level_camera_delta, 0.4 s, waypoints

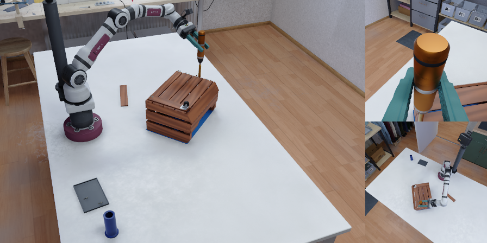R 110 819 1618, 67 46 -58, -65 -1 -76, 31. Camera 1144, 1 61 79, 100 -2 0

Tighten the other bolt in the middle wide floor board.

R487485508500500500470
